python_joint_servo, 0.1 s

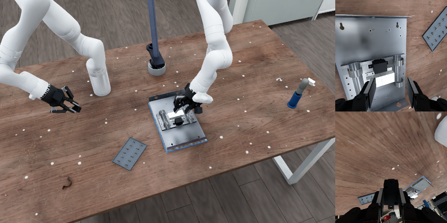R joints -39 31 34 120 -34 74 -41, 262 -477 148, 13 59 -79, -71 61 35, 23. L joints 53 36 37 103 -56 57 17, 425 -11 137, -9 -39 -92, -6 -92 40, 51. Camera 1131 -336 1096, -58 21 -78, 32 95 1
right.servo_j([-0.686, 0.537, 0.593, 2.094, -0.596, 1.299, -0.710])
right.gripper.move(0.023)
left.servo_j([0.934, 0.627, 0.640, 1.803, -0.973, 0.995, 0.303])
left.gripper.move(0.051)

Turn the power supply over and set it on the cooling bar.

right.servo_j([-0.688, 0.542, 0.545, 2.125, -0.636, 1.343, -0.665])
right.gripper.move(0.000)
left.servo_j([0.669, 0.590, 0.449, 1.852, -1.096, 1.047, 0.541])
